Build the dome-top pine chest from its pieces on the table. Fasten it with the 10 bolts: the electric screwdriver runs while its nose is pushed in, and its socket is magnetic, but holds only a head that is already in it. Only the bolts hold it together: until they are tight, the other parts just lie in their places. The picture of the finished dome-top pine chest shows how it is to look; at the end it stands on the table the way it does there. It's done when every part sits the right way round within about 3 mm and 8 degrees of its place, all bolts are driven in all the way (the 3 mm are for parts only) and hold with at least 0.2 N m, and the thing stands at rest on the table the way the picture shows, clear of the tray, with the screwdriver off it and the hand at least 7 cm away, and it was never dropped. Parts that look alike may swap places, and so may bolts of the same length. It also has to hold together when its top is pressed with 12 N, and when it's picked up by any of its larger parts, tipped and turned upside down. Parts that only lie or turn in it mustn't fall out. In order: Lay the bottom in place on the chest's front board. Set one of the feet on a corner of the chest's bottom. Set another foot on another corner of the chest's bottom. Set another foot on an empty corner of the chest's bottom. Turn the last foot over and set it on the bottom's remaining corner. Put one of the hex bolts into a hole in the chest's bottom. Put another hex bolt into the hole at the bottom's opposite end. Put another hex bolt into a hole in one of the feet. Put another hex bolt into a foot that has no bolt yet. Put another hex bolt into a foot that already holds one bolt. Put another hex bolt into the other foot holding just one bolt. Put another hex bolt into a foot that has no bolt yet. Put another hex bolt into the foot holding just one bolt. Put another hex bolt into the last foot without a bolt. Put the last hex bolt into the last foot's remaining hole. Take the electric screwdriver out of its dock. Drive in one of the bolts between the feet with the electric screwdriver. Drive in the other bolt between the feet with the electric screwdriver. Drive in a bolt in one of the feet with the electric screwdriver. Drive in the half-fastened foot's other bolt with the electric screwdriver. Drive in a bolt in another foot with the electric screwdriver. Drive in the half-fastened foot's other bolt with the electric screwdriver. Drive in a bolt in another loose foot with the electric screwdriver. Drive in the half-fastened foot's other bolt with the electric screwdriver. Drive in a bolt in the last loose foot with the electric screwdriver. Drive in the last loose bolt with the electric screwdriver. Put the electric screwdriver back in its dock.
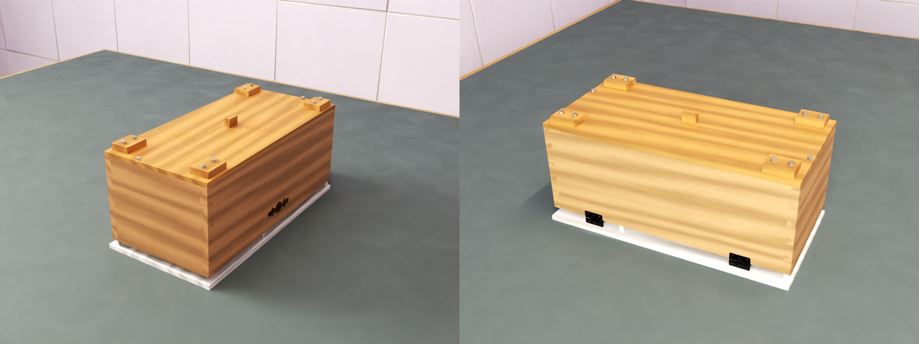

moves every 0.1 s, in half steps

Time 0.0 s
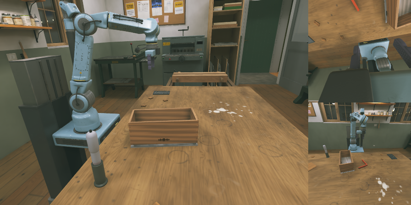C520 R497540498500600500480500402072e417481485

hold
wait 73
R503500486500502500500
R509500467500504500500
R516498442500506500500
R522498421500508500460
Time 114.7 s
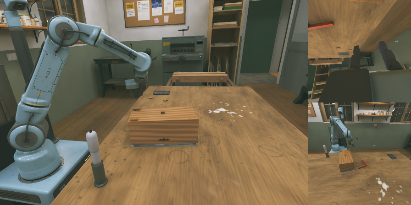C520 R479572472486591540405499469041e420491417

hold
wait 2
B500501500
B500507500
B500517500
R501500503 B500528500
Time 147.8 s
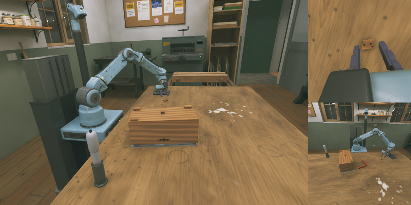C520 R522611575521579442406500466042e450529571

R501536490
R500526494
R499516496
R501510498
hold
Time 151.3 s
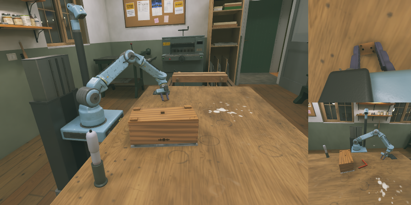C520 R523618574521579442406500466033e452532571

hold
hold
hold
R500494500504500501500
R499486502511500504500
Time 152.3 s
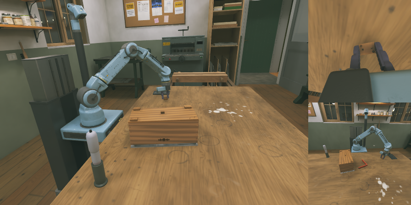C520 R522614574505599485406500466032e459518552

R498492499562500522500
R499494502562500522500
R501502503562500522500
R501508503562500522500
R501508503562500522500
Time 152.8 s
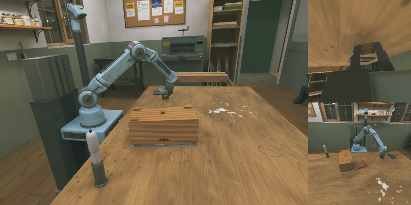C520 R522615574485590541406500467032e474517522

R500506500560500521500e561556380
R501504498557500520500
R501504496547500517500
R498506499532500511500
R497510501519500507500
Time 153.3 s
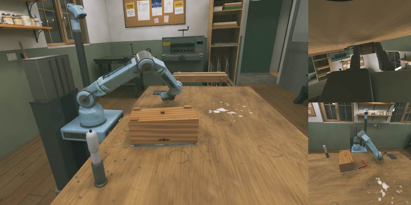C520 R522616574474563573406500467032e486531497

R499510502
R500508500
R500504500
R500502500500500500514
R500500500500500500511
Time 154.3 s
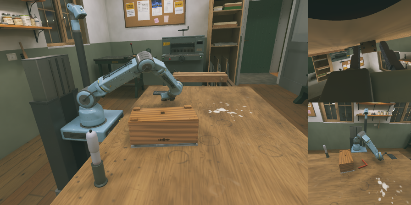C520 R523617575475567570406500467043e486532497

R501496504458498485500
R499496504447500481500
R499496502443502480500
R501494503443500480500
R502494501442500479500
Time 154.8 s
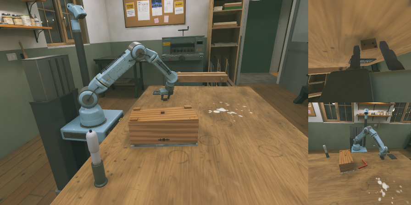C520 R523616575489595529406499466043e474518523

R501496503442500479500
R499498502442500479500
R500502500442500479500
R498504499442500479500
R498504499442502479500
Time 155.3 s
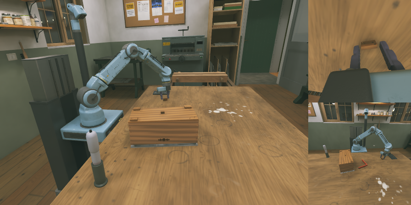C520 R523615575506598481406499466043e460520552

R499502504444502478500
R499502504450500480500
R497502501458500485500
R499504497470500489500
R499508497483500494500
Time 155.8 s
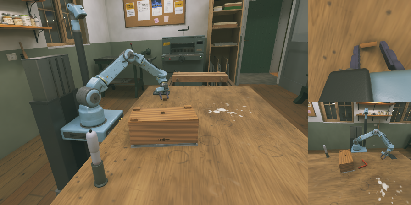C520 R522616576520580444406500466043e451531571

hold
R500504500
hold
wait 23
R500500500500500500460
R500500500500500500460
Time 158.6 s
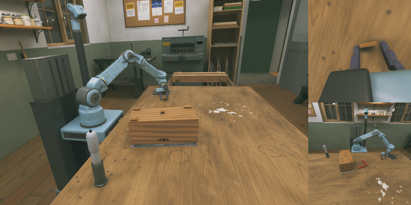C520 R522617575521579442406500466043e451533573

R500500500500500500460
R500500500500500500467
hold
hold
R500498500
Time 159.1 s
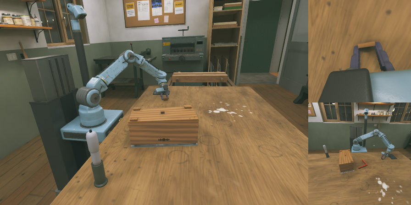C520 R522617575521579442406500467032e451533573

R501482498502498501500
R501462492504494501500
R504450472511478506500e494430451
R506446451519460511500
R509442439524450515500
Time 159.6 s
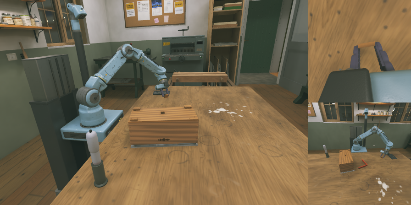C520 R523607570526584453413499451032e449519562

R510442440526446517500
R507442437523448519500
R502442433520448522500
R499446436517450523500
R501448437515450524500
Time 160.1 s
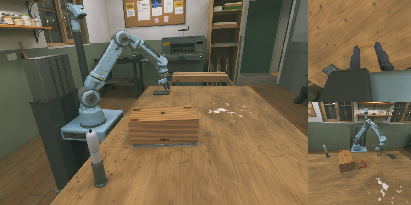C520 R524591552524596485447500415032e449498531

R500448439512450525500
R503450442510452527500
R505450438507450528500
R502450433505450529500
R501452426502448530500
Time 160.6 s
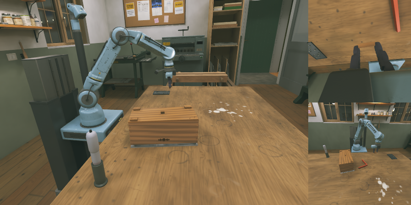C520 R525577535502600499491500400032e452495511

R503462418500448530500
R506472405498450529500
R509486397495454526500
R510496393491456525500
R508500393490456522500
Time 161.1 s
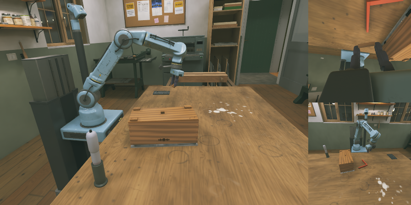C520 R527570509478597492536500407032e460500500

R506498392488456521500
R504496393486458521500
R505498396486458521500
R508500399485458518500
R511500398482458515500
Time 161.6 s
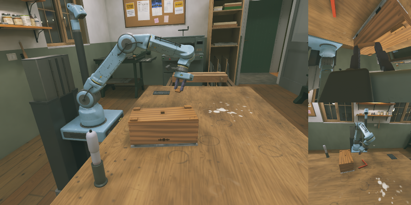C520 R528570482468590472567501425032e466505494

R514500393480458514500
R514502388480456514500
R512508392478454514500
R511510396475452510500
R511512396474450508500
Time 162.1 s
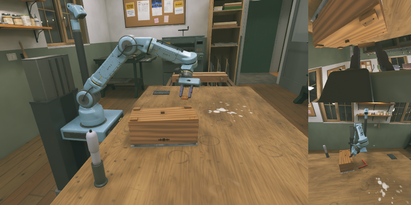C520 R532571453473578443591501458032e467507489

R511514398472450507500e485492471
R510518404473454503500
R511524426480464502500
R509526463490480499500
R506526489496492499500
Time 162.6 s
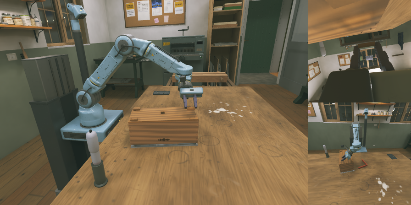C520 R535576428497562422600500497032e465507482

hold
R500504500500498500500
hold
hold
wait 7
R501502498
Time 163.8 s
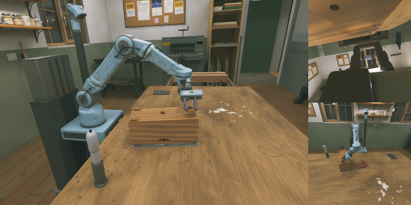C520 R535578428498562421600500498032e466507482

R500508487
R502514477
R501518473
R502518477
R500512487
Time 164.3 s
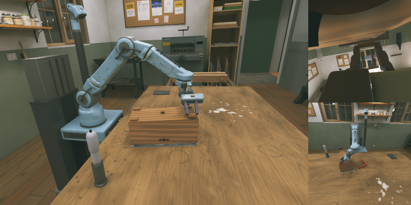C520 R535582423498562421600501498032e467510479

R501508498501498498500
R499506502
R498506499
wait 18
R500502500
hold
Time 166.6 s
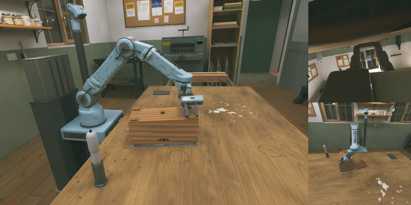C520 R535583423499562421600500499032e467510479

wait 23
R500500500502500501515
R500500500502500501508
hold
hold
hold
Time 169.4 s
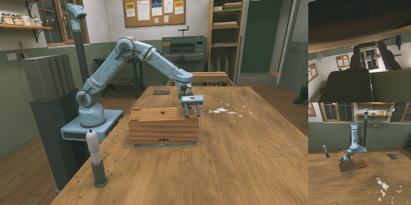C520 R535583423499562422600500499040e467510479

R497500501
R496500501
R495488502
R497472503500502500500
R494462530500510500500
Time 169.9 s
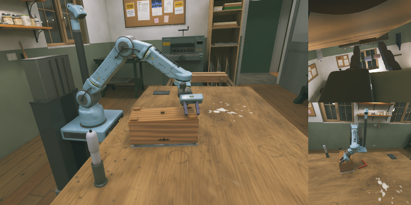C520 R534581423499562422600500498040e466508479

R488464564502520501500
R486470588504526499500
R487476591504530499470
R489482592504530499500
R490486594506530500500
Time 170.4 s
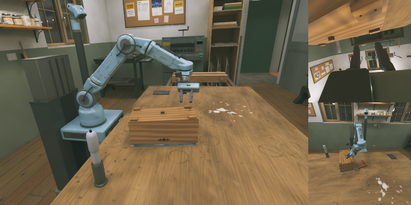C520 R531573444481565426597500475026e466506491

R488490595506530500500e511508534
R488494600504530499500
R487500597503528499500
R486502599504526499500
R488500600504526499500
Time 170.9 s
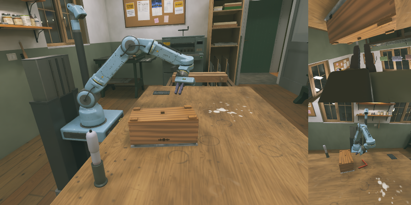C520 R527571468466568435588500453010e469508501

R491502603503528497500
R491502597503526497500
R490502581503522499500
R493500563503518499500
R496500547502512501500
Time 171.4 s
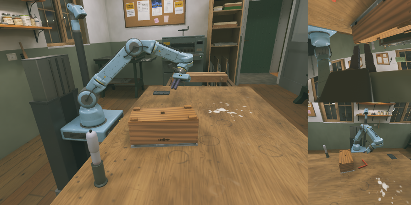C520 R525571493454571447575500434010e471511511

R498500525502506501500
hold
hold
hold
hold
hold
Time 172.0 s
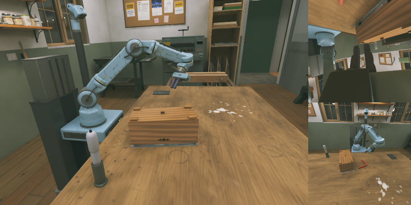C520 R524571498451571449573500431010e471512512

B500507500
B501520500
B501535500
B499546501
B500554501
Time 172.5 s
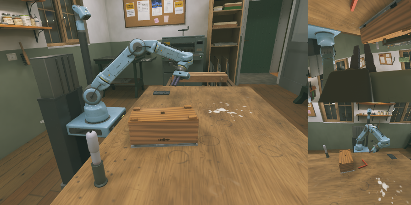C520 R527571514452571449573500431010e474512526

B501557500
R502502501 B500556500
B500552500
B500543501
B500531500
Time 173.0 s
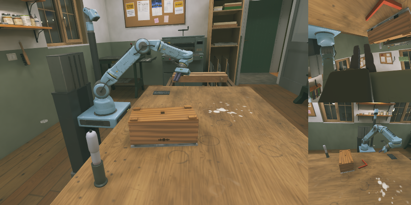C520 R533572540452571449573500431010e480512554

B500517500
hold
hold
hold
hold
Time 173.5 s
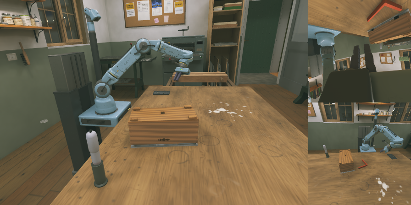C520 R533571544452571449573500431010e481512558

hold
hold
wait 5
R498500516500504500500
R497500539501510498500
R494502566503516499500
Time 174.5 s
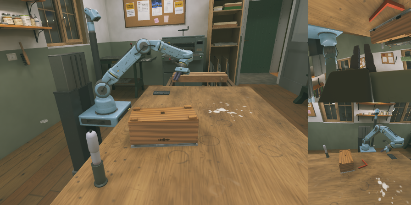C520 R533571548450571451570500429010e481513560

R489504585503524497500
R487512597503530497500
R488522600503532497500
R488538600504536495500
R484548598502538494500
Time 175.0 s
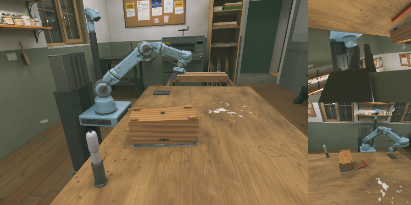C520 R530577574442575468548500412010e484518569

R488554593502538494500
R494560589503540492500
R494560583503540492500
R490558581502538494500
R491560586502538494500
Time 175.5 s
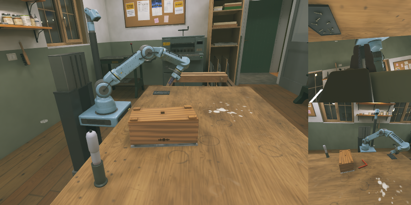C520 R527592598438578491514499401010e486525576

R492562588503540492500
R494558583501538492500
R493554574500534494500
R495546551499524496500
R496536522
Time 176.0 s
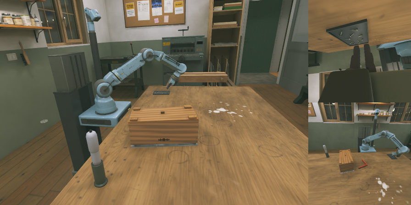C520 R525606618442581509484500401010e486530585

R500524506501504498500
hold
hold
R501500498
hold
R500500500
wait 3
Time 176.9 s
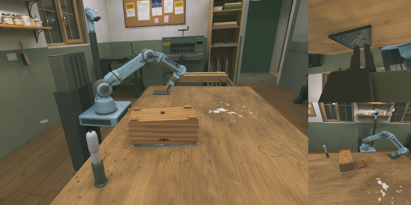C520 R525610620444582511480500402010e486532585

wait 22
R498498499501502503500
R492494499501504509500
R482492498505508517500
R472494496507514528500
R467496493510516533500
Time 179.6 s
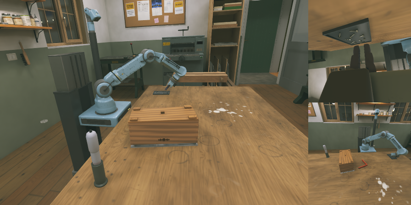C520 R521609619435574518474500403010e488532583

R468502495510514533500
R473506499508512526500
R485514499505508515500
R496514501
hold
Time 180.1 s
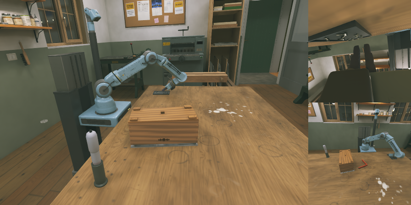C520 R515611618424559528465500406010e491535579

R500502500
hold
hold
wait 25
R488506504
R475512510500498500500
